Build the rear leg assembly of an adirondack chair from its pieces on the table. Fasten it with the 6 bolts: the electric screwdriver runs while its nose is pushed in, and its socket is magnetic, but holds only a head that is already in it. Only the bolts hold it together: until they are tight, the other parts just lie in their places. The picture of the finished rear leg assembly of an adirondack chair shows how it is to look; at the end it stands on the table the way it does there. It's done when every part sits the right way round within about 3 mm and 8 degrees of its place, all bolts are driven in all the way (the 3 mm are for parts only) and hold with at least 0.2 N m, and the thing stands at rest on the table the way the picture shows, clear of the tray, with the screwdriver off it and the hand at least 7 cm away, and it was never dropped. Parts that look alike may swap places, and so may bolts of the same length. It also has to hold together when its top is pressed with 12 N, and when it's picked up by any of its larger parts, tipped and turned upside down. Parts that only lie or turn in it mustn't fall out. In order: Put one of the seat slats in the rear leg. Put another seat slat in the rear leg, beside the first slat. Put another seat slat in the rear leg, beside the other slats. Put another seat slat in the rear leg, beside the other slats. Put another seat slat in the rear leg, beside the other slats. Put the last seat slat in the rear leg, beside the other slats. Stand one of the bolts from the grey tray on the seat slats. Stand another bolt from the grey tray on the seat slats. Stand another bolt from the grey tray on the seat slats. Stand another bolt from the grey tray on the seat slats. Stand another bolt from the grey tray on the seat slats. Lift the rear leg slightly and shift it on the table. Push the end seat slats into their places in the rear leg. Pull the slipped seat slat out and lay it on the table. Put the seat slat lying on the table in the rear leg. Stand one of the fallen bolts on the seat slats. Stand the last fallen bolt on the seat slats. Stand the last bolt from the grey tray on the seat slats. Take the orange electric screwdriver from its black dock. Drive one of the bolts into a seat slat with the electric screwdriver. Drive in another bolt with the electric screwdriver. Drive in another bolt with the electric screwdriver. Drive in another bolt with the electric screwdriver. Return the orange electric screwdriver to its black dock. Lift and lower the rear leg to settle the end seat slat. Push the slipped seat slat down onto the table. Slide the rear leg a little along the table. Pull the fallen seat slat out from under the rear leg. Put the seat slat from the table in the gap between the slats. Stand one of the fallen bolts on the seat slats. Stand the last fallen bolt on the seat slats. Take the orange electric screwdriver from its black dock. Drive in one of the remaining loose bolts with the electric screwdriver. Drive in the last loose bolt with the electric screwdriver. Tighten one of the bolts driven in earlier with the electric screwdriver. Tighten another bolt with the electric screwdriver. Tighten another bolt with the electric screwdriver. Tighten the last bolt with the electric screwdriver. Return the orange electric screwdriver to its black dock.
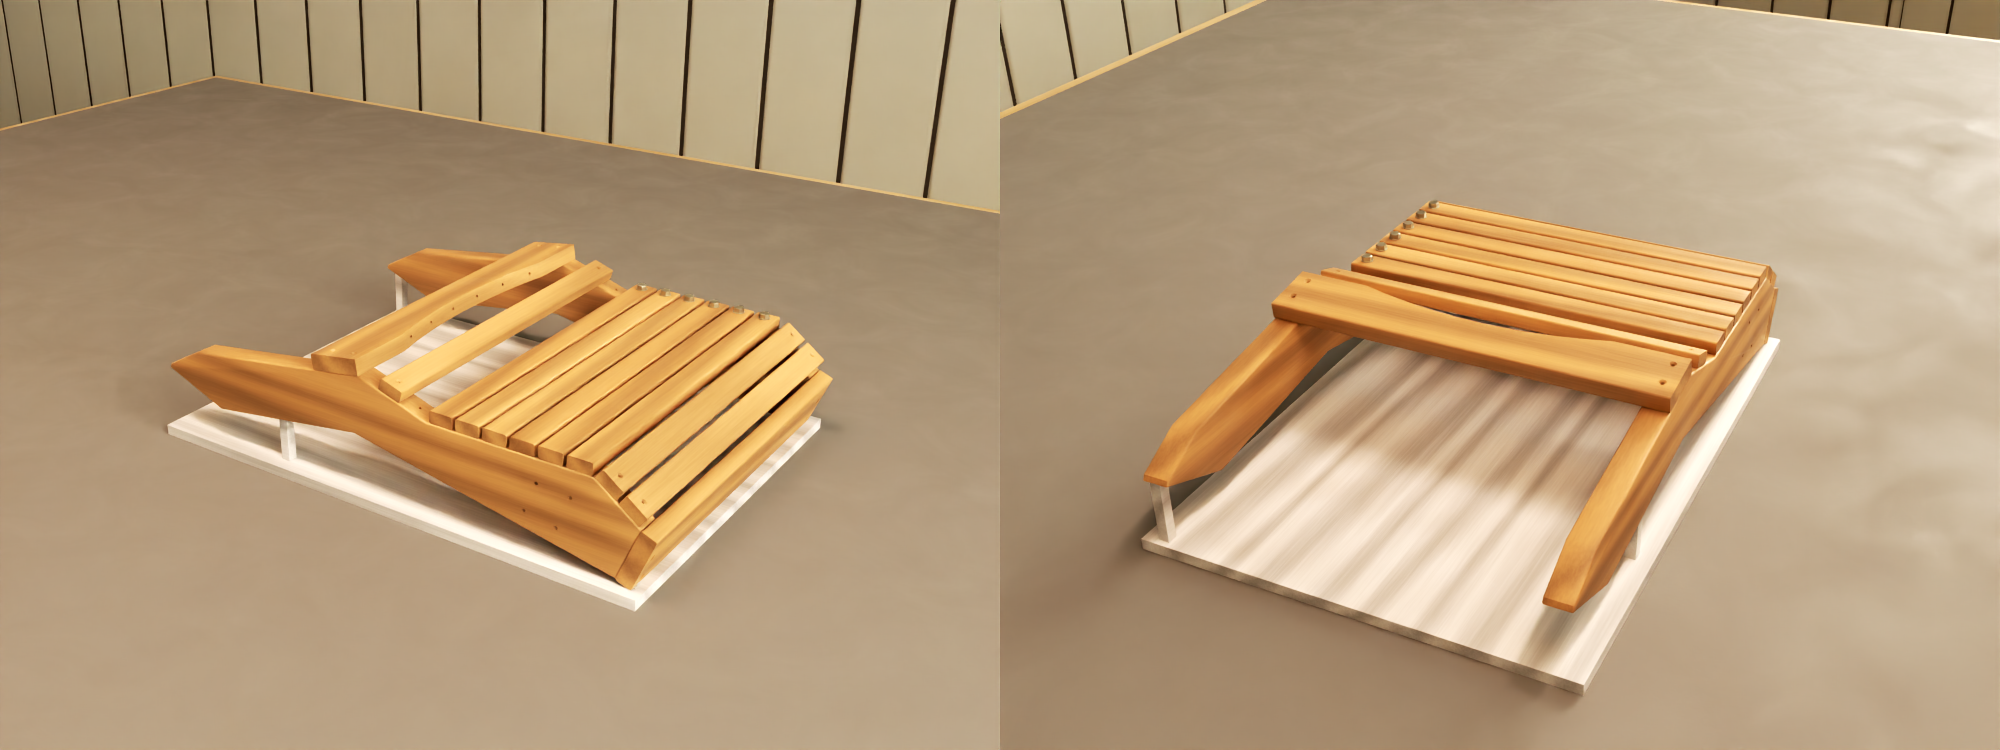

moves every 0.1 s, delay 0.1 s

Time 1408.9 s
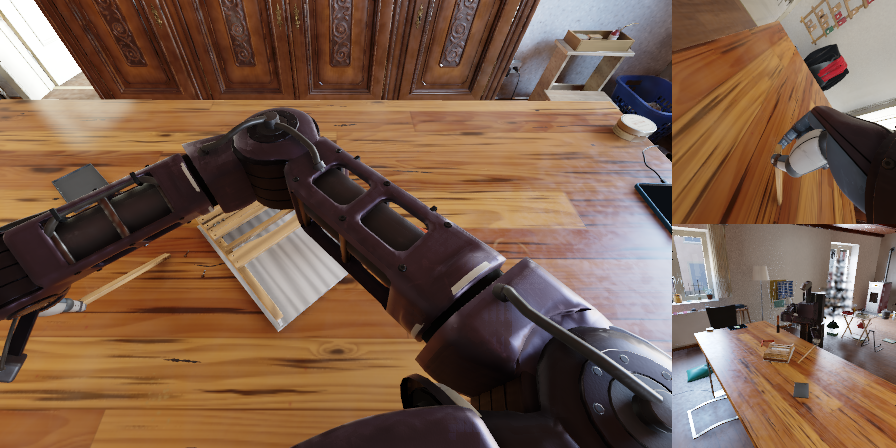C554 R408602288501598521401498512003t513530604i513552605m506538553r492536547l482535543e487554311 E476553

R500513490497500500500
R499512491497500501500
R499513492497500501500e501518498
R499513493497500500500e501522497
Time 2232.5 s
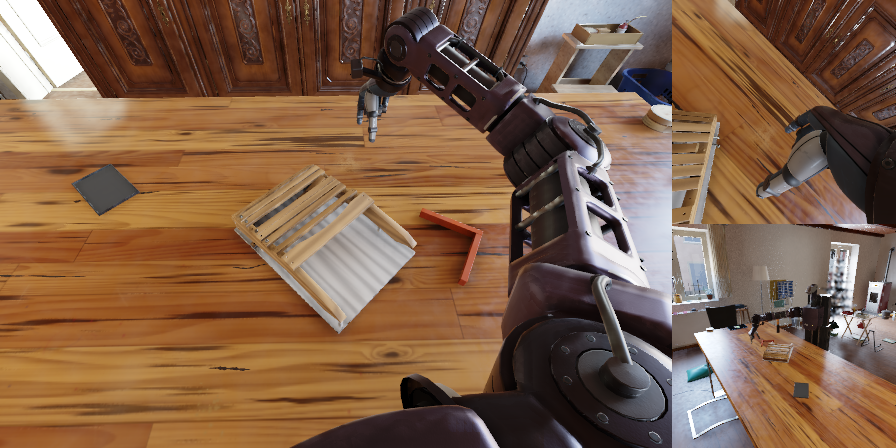C554 R518593381490597478478519596053t513495605i513583605m505536562r492534556l482532550e570563320 E476553

R500484499
hold
R500498499
hold
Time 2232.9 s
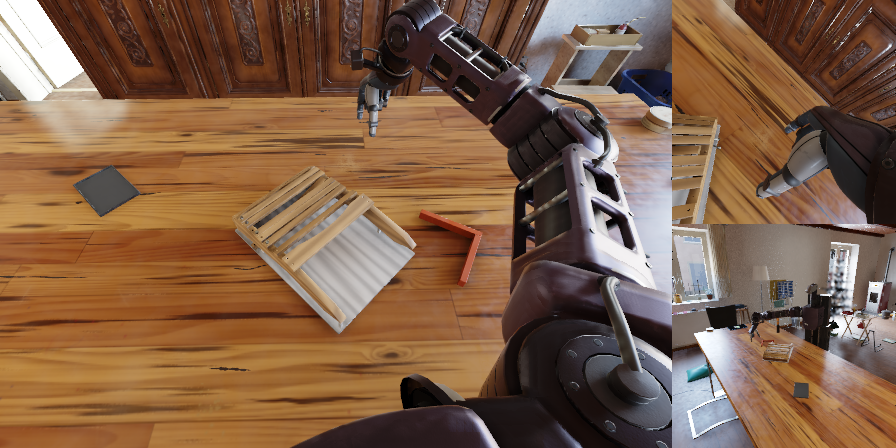C554 R518590381490597478478519596053t513495605i513583605m505536562r492534556l482532550e570560320 E476553

hold
R499500498
R499505498
R499512499e501511500
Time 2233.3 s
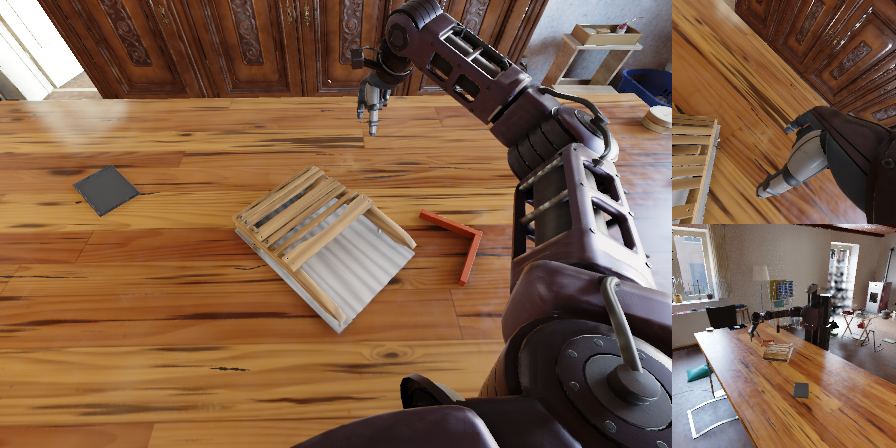C554 R518590381490597478478519596053t513495605i513583605m505536562r492534556l482532550e570560320 E476553

R499515499
R500512499e501514501
R500504499
hold
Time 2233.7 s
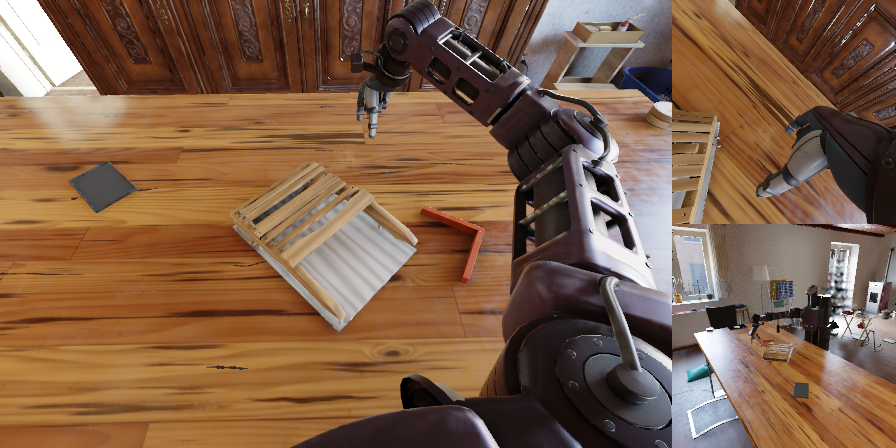C554 R518590381490597478478519596053t513495605i513583605m505536562r492534556l482532550e570559320 E476553

hold
hold
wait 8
R499500499
R499501498500499500500e502497499
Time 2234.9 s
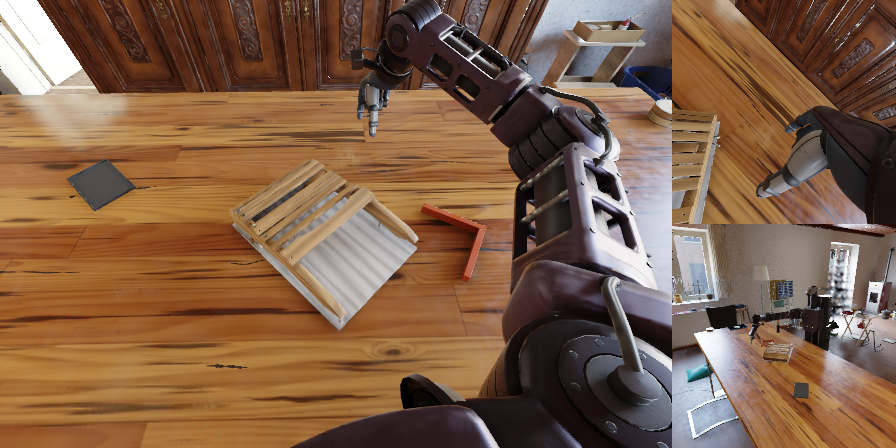C554 R518590381490597478478519596053t513495605i513583605m505536562r492534556l482532550e570559320 E476553

R497504498500495501500
R496507497499491502500e504495499
R494513495499487503500
R494514494499484503500e502501499
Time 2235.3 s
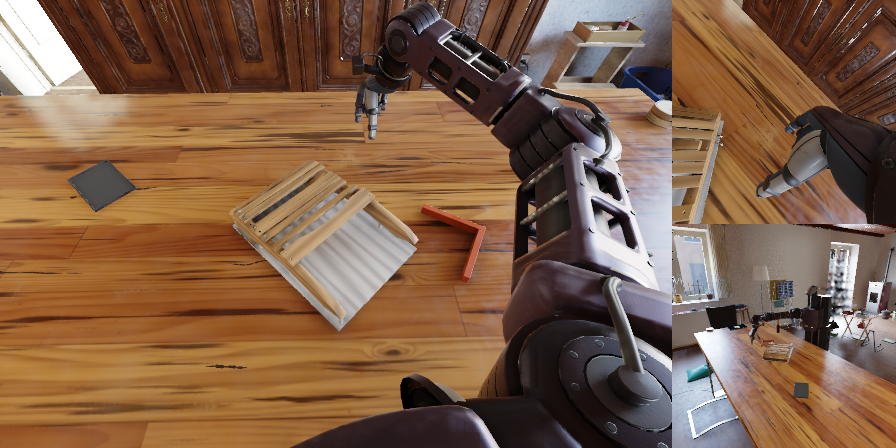C554 R517591381490597477472519594053t513495605i513583605m505536562r492534556l482532550e571558320 E476553

R492516493499481504500
R490517493498480504500
R490520493498480503500
R491518494498480503500
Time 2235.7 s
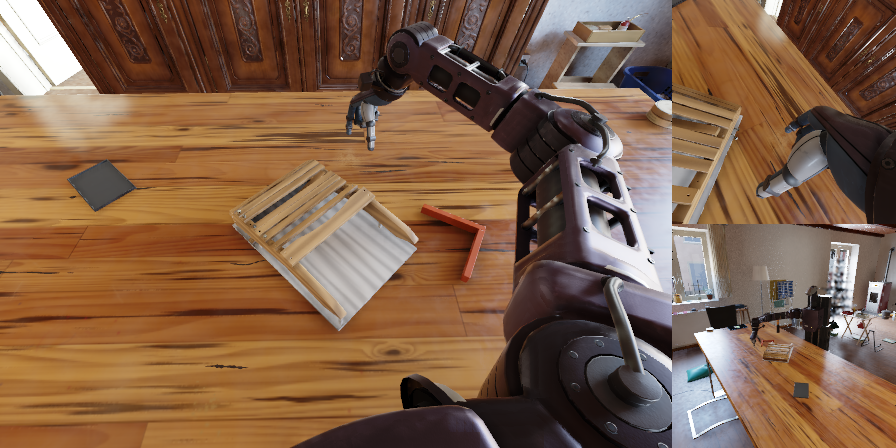C554 R514598378492596473450519584053t513495605i513583605m505536562r492534556l482532550e570560320 E476553

R492518494498481503500
R492517493498483503500
R492516492498487502500
R492514492499491501500
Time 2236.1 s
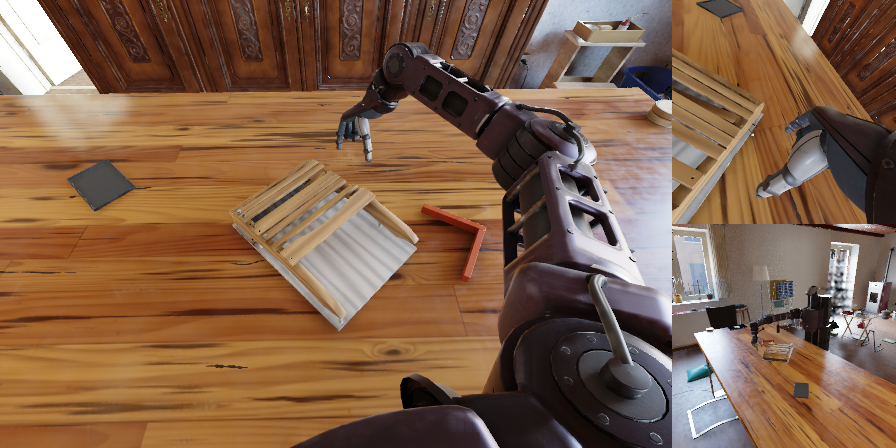C554 R511605376495595468429519568053t513495605i513583605m505536562r492534556l482532550e567564321 E476553

R493512492
R492511492
R493509492500500500500
R493509492
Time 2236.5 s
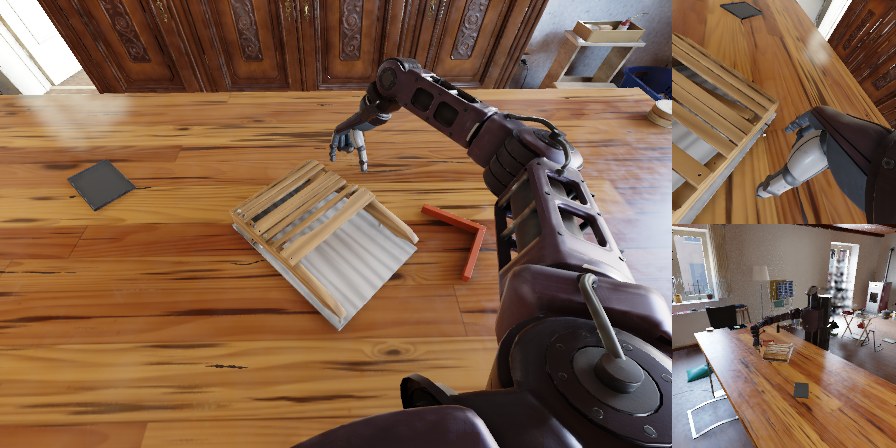C554 R509611374497594467424519562053t513495605i513583605m505536562r492534556l482532550e565567321 E476553

R494507494
R495505495
R497503496
hold
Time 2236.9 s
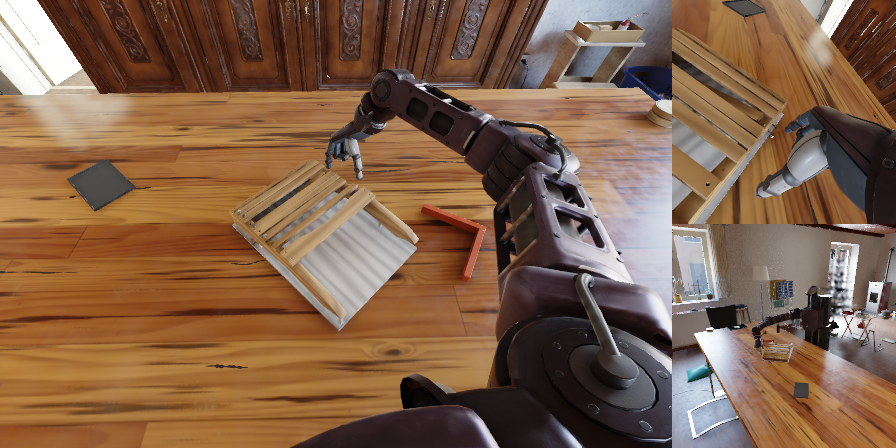C554 R506614372497594467424519562053t513495605i513583605m505536562r492534556l482532550e565569321 E476553

hold
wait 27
R498500498
R496501497
R493502496
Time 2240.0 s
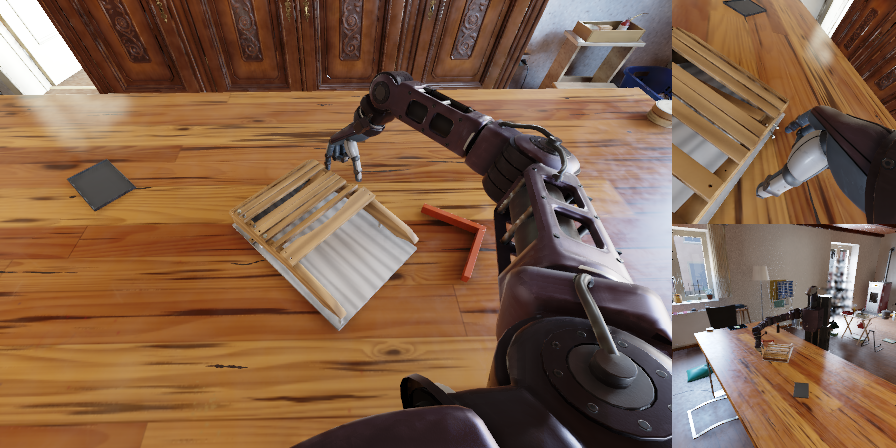C554 R506614371497594467424519562053t513495605i513583605m505536562r492534556l482532550e566569321 E476553

R492502496
R492503496
R493503497
R495503497
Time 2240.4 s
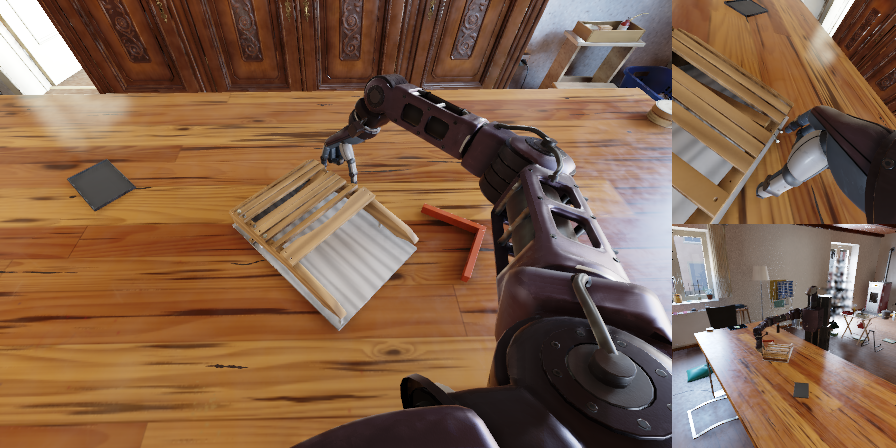C554 R504615370497594467424519562053t513495605i513583605m505536562r492534556l482532550e565570321 E476553

R496503498
R498503498
hold
R499501499
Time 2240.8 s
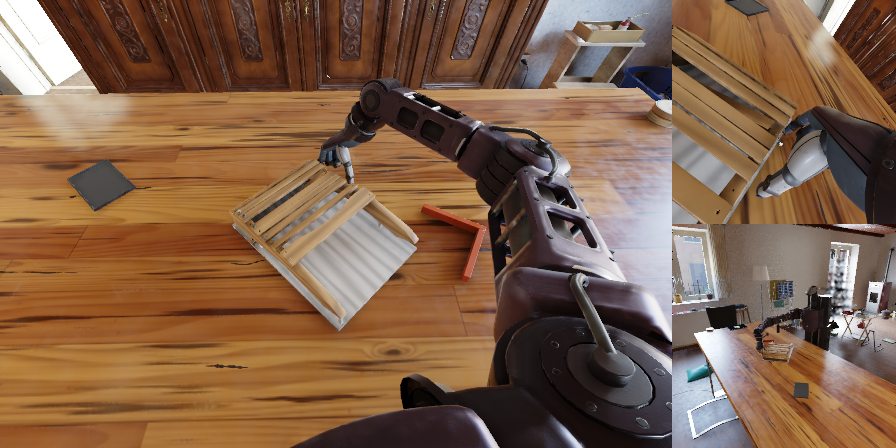C554 R502617370497594467424519562053t513495605i513583605m505536562r492534556l482532550e564571321 E476553

R499500499
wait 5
R500500499
hold
R500501499
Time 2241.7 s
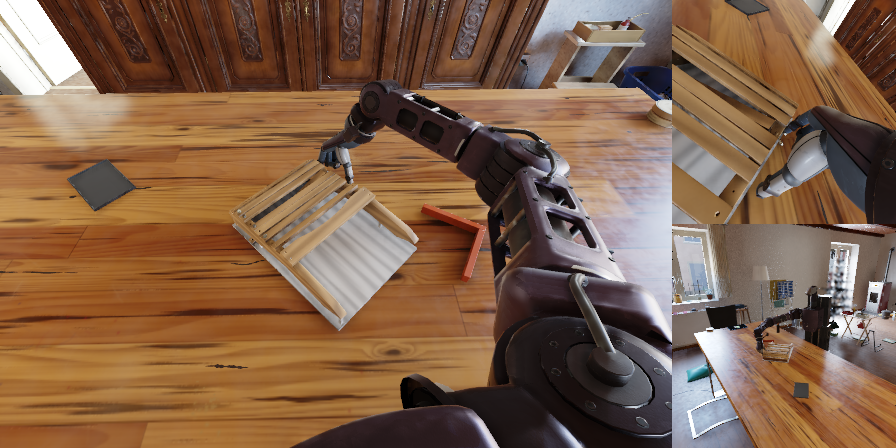C554 R502617369497594467424519562053t513495605i513583605m505536562r492534556l482532550e564571321 E476553

hold
R500501499
hold
R500500498
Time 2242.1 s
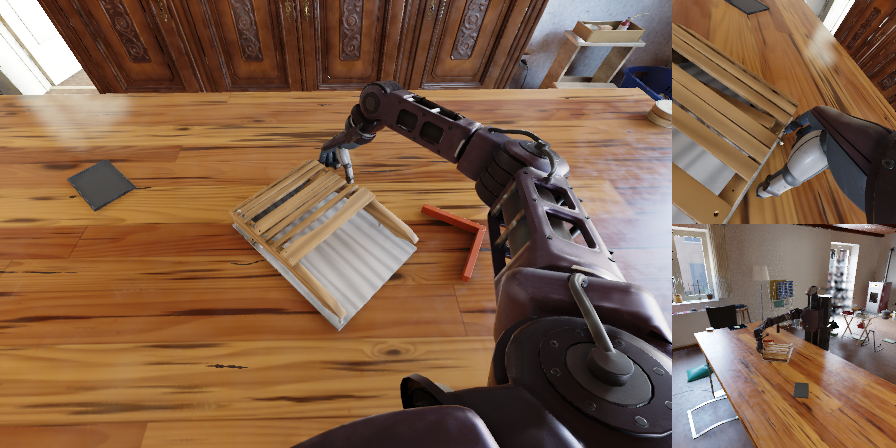C554 R502618370497594467424519562053t513495605i513583605m505536562r492534556l482532550e564571321 E476553

hold
R499500498
R499501499
hold
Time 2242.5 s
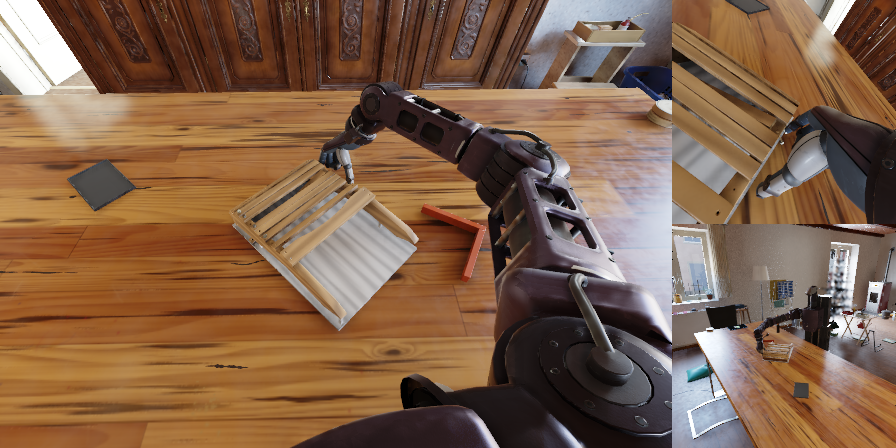C554 R502618369497594467424519562053t513495605i513583605m505536562r492534556l482532550e564571321 E476553

R500501499
hold
R500500499
hold
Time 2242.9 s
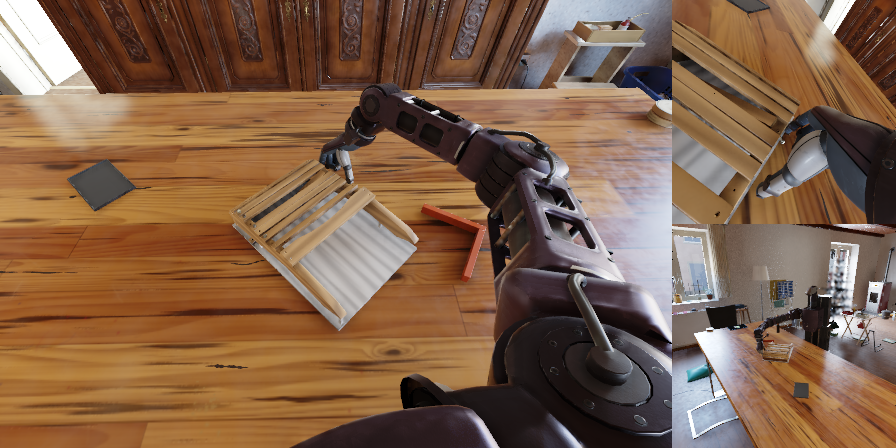C554 R502619369497594467424519562053t513495605i513583605m505536562r492534556l482532550e564571321 E476553

hold
hold
hold
R500500500
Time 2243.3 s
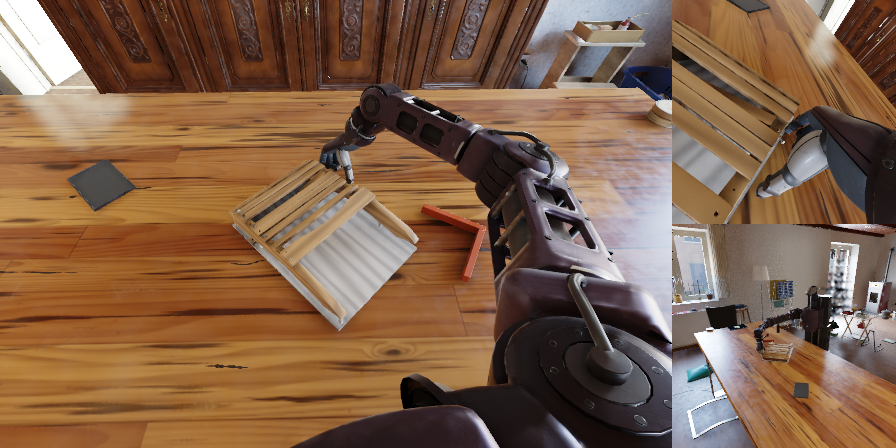C554 R502619369497594467424519562053t513495605i513583605m505536562r492534556l482532550e564571321 E476553

hold
R501501501
R501501501
R501501501
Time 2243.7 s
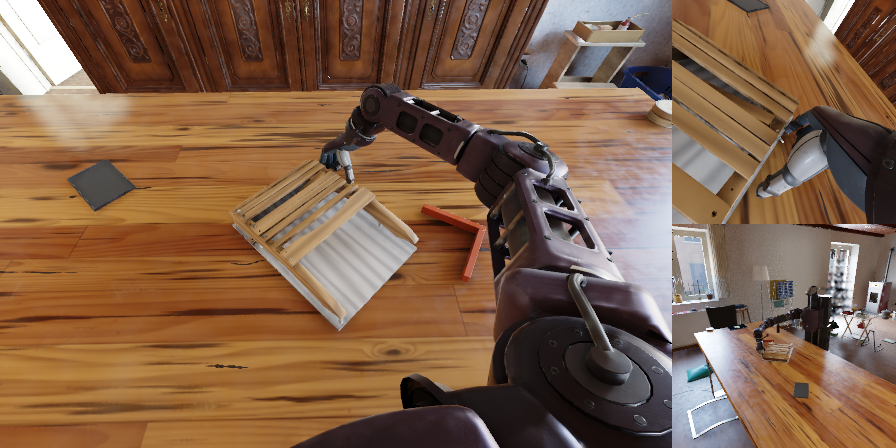C554 R502619370497594467424519562053t513495605i513583605m505536562r492534556l482532550e564572321 E476553

R501501501
R502502502
R502501502
R502501502
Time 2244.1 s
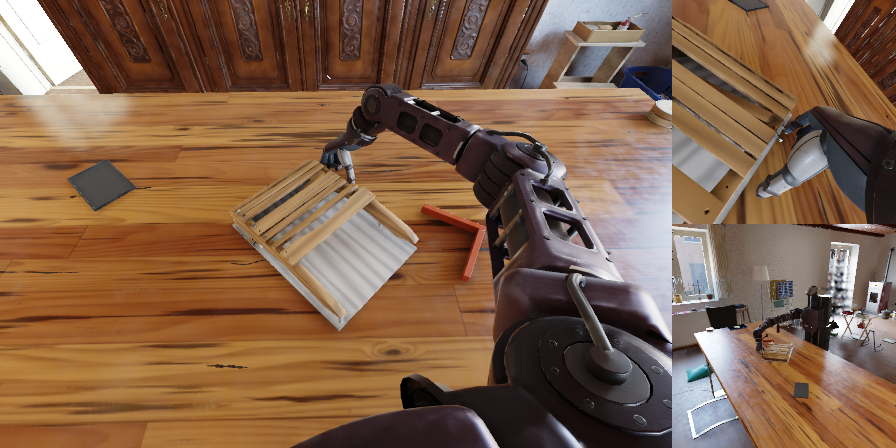C554 R503620371497594467423519562053t513495605i513583605m505536562r492534556l482532550e563572321 E476553

R502500502
R502499503
R502499503
R502499503
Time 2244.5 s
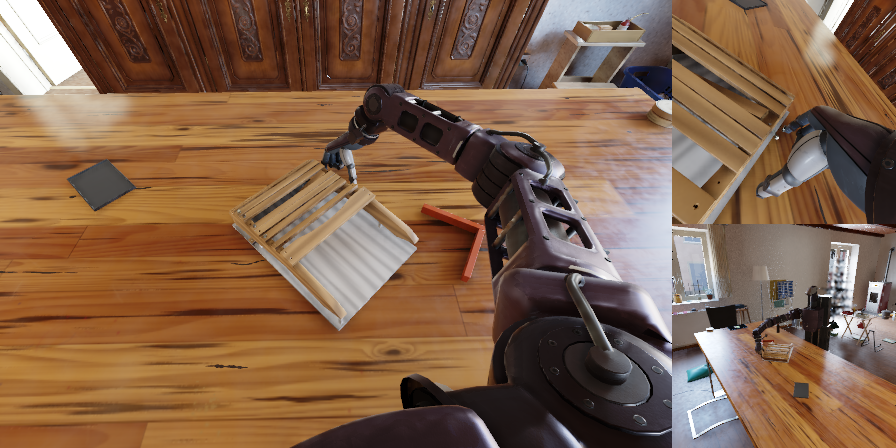C554 R504620372497594467424519562053t513495605i513583605m505536562r492534556l482532550e563572321 E476553

R503500503
R503500503
R502500503
R502500503
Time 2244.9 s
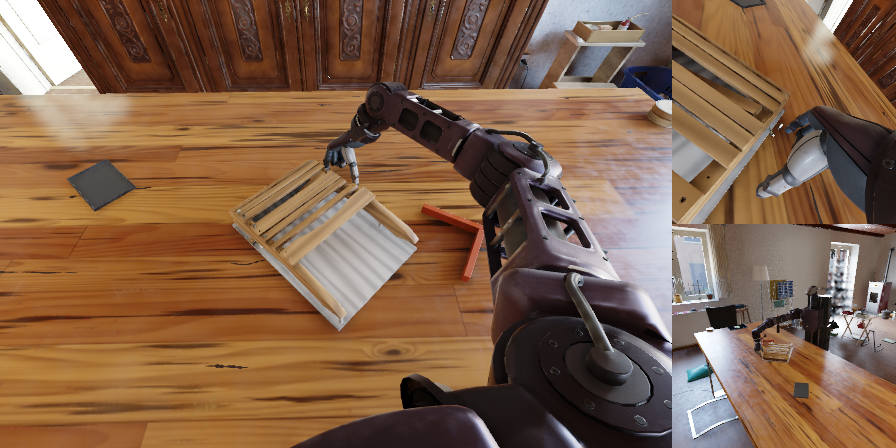C554 R505620374497594467424519562053t513495605i513583605m505536562r492534556l482532550e562572321 E476553

R502500503
R502500503
R502500504
R502500504
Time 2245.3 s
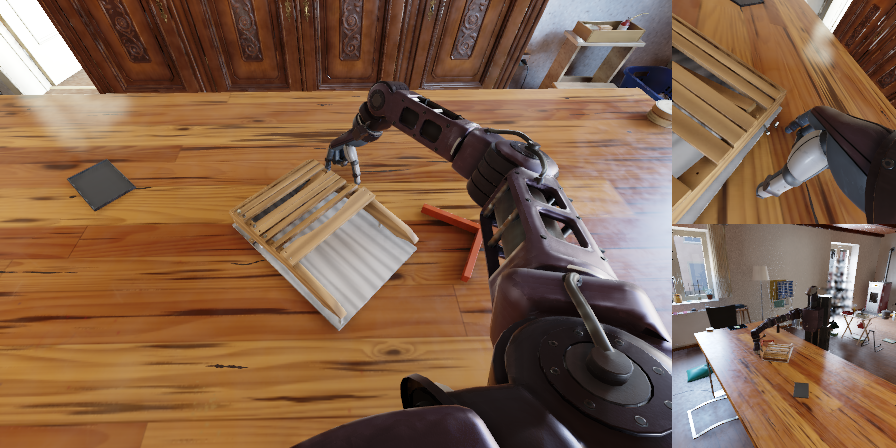C554 R506621375497594467424519562053t513495605i513583605m505536562r492534556l482532550e561572322 E476553

R503500503
R503500503
R503500503
R502500503
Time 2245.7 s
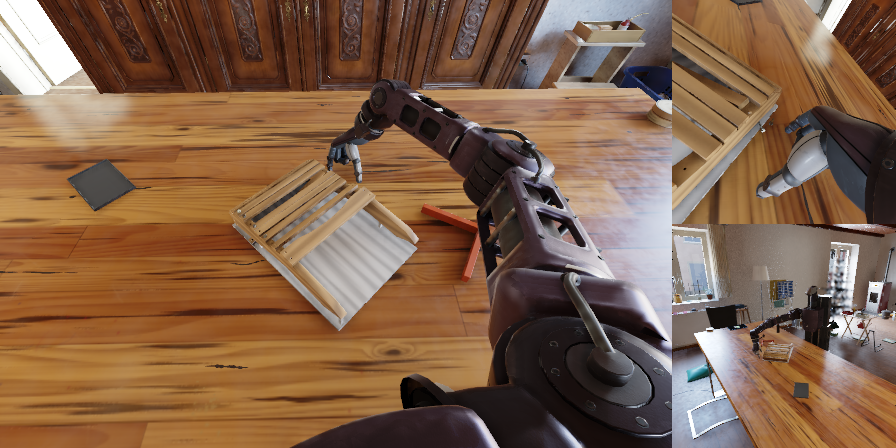C554 R507621377497594467424519562053t513495605i513583605m505536562r492534556l482532550e560572322 E476553

R502500503
R503501503
R503500503
R502500502i499500500
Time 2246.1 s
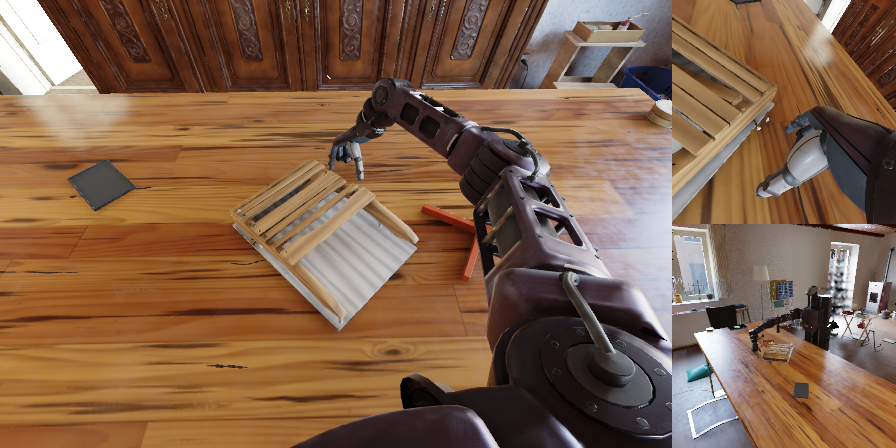C554 R508621379497594467423519561053t513495605i514583605m505536562r492534556l482532550e559572323 E476553

R501500501i498500500
hold
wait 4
Ri498500500
R499498499
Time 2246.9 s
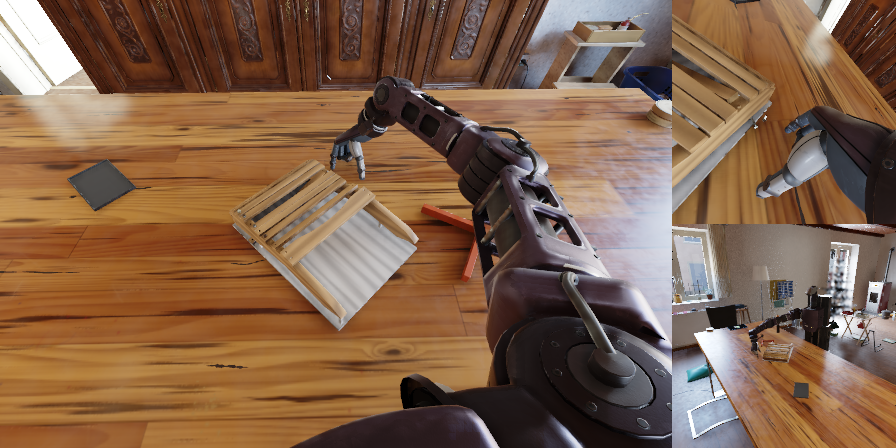C554 R509621379497594467423519561053t513495605i513584605m505536562r492534556l482532550e558572323 E476553

R499497499
R499495499
R499492496i501500500
R498489492
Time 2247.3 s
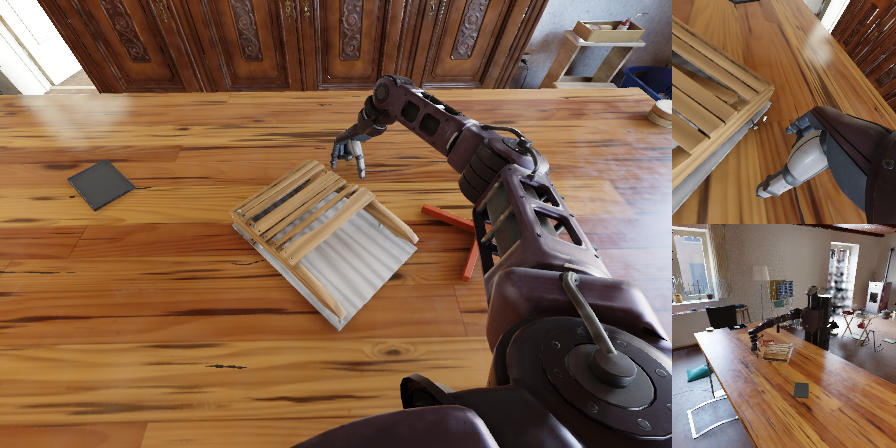C554 R509620379497594467424519562053t513495605i511584605m505536562r492534556l482532550e558571323 E476553

R498488489
R498488488
R498487488
R497487488
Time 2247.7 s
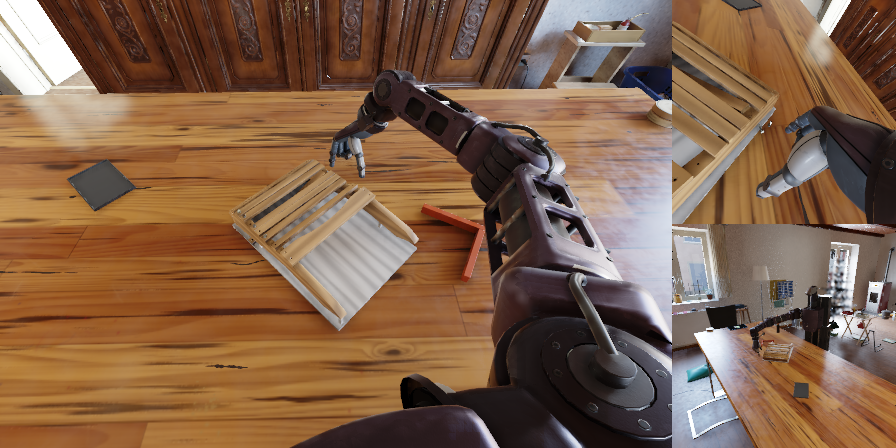C554 R508616376497594467424519562053t513495605i512584605m505536562r492534556l482532550e562570322 E476553

R498489490
R498493493
hold
hold
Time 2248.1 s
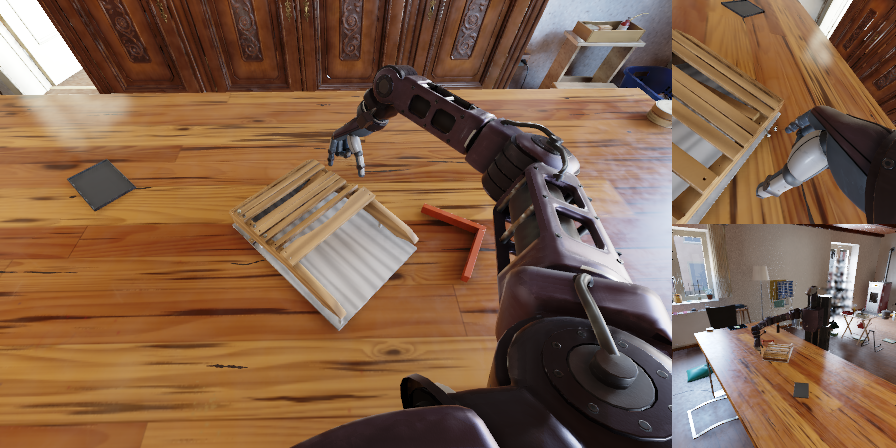C554 R508612373497594467424519562053t513495605i512584605m505536562r492534556l482532550e565569321 E476553

hold
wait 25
R500496499
R500493499
R499487499
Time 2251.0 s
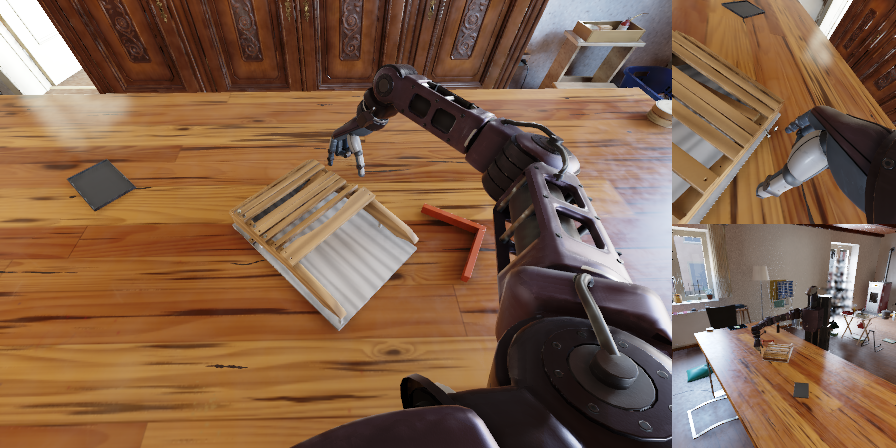C554 R508612373497594467424519562053t513495605i512584605m505536562r492534556l482532550e565569321 E476553

R499481499e502489502
R499476498500502499500
R500475496500505497500e506479501
R500476492501509494500
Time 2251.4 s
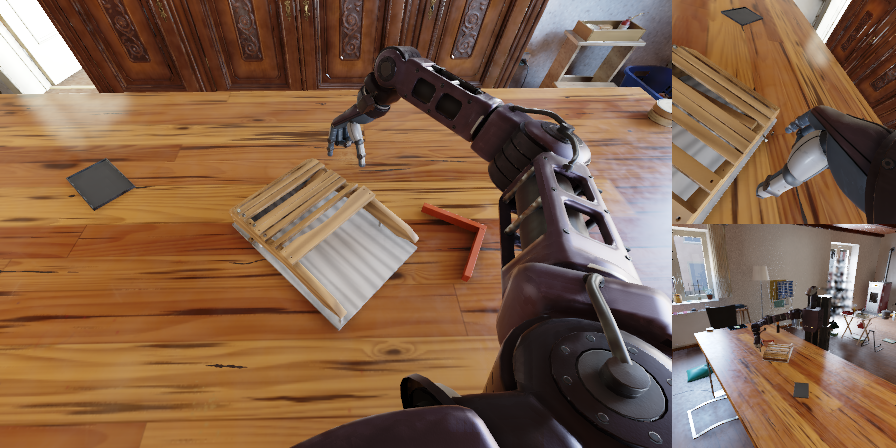C554 R508604372497594467425520563053t513495605i512584605m505536562r492534556l482532550e566564321 E476553

R500477489501512492500e510474498
R497482484501511493500
R494488482500507496500e508481498
R490495479500503498500
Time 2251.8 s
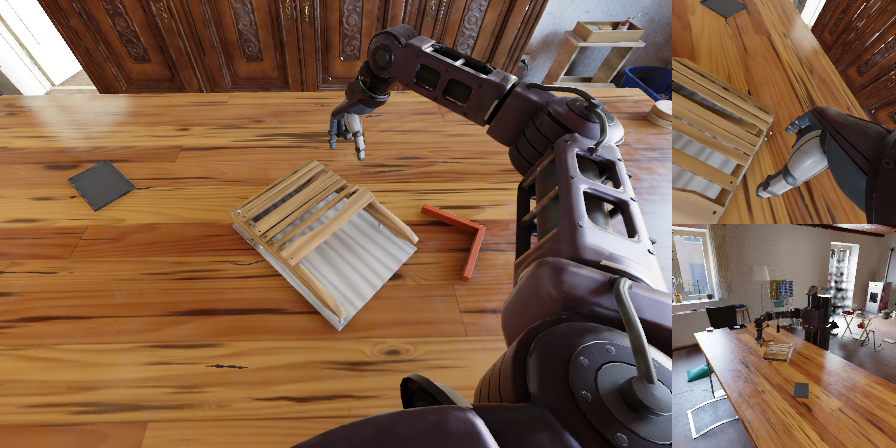C554 R507597368501595469436525573053t513495605i512584605m505536562r492534556l482532550e569556321 E476553

R489498478e505490498
R489500478
R490501480
R492505485
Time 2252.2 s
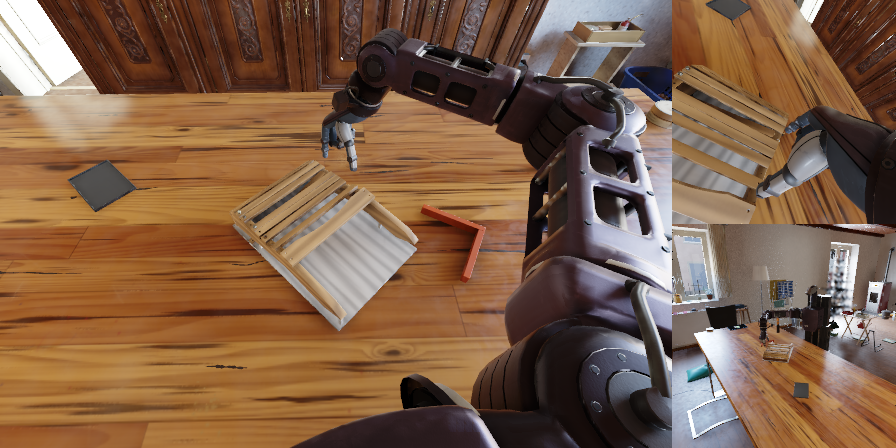C554 R503597360502595469438526574053t513495605i512584605m505536562r492534556l482532550e572553320 E476553

R495506491
R496507495
R496507496
R497506496
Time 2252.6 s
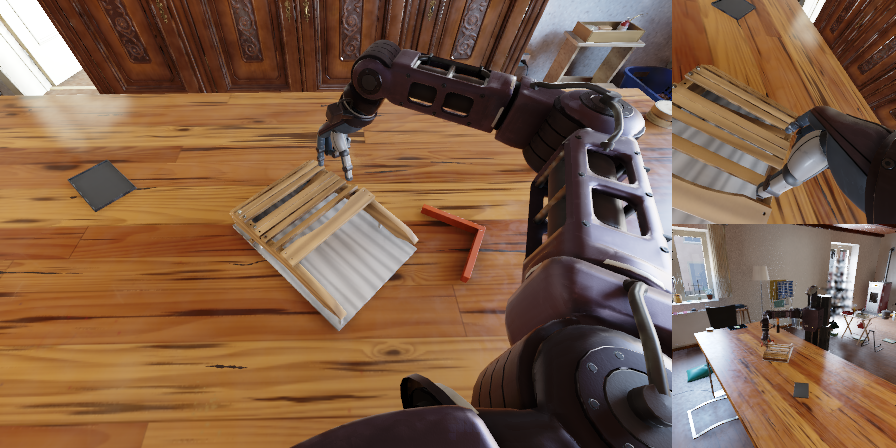C554 R501599357502595468438526574053t513495605i512584605m505536562r492534556l482532550e572554320 E476553

R498504497
hold
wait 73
R499501499
R499503499500500499500
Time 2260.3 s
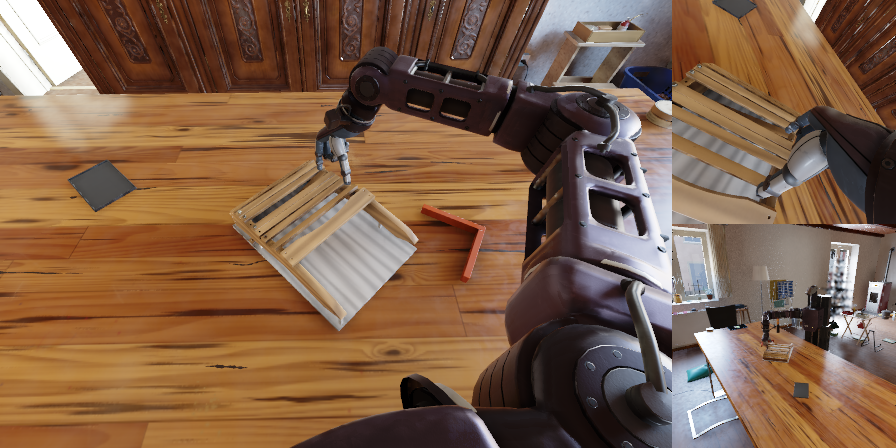C554 R501601356502595468438526574053t513495605i512584605m505536562r492534556l482532550e572555320 E476553

R500505500
R500505500500500499500
R500504500500500499500
R500503499
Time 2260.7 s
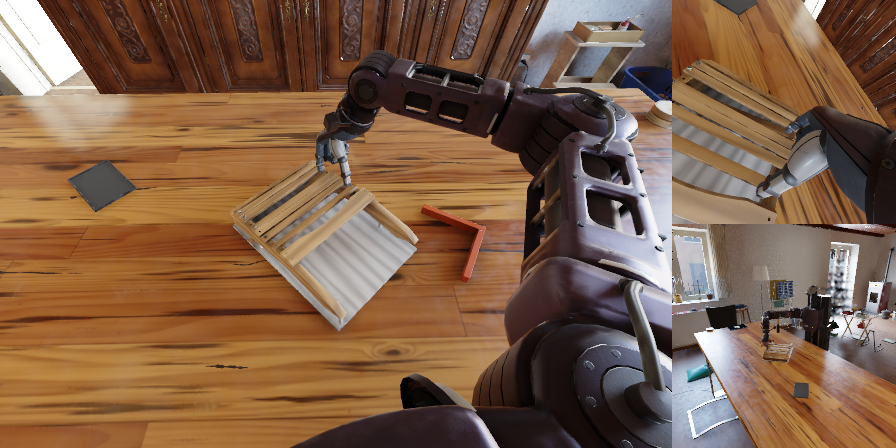C554 R501602356502595468438526574053t513495605i512584605m505536562r492534556l482532550e571555320 E476553

hold
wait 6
R499500499
hold
R499501499
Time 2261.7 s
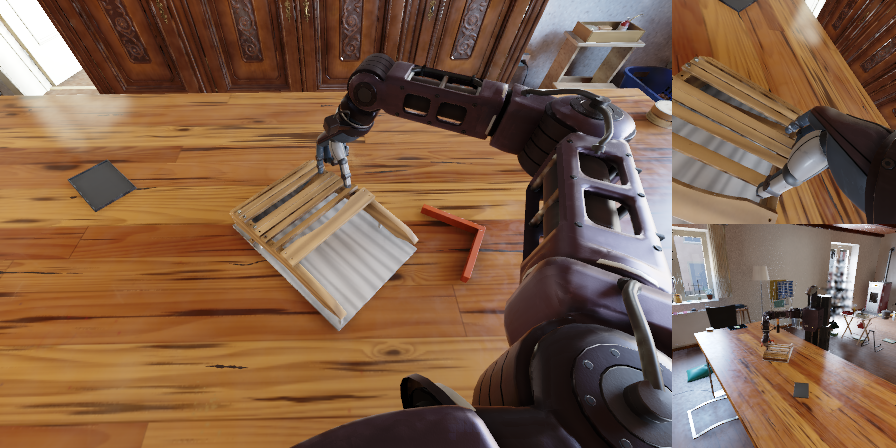C554 R501603356503595468438527574053t513495605i512584605m505536562r492534556l482532550e571556320 E476553

hold
R500501499
hold
R500501499
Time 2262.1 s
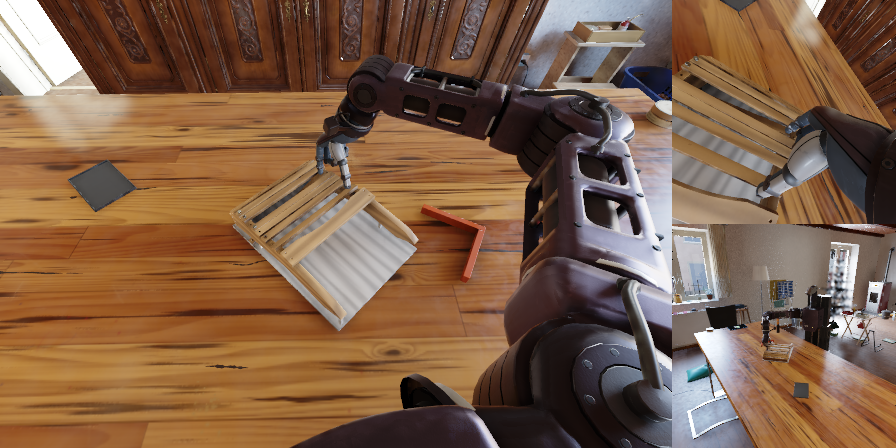C554 R501604356503595468438527574053t513495605i512584605m505536562r492534556l482532550e571556320 E476553

hold
R499501499
hold
R500499499
R500499499
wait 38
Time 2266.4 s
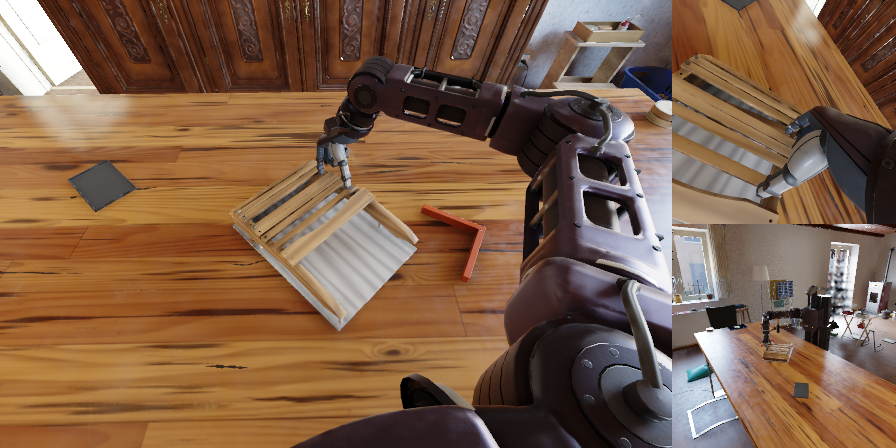C554 R501604356503595468438527574053t513495605i512584605m505536562r492534556l482532550e571556320 E476553

hold
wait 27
R500500500
hold
R501500500
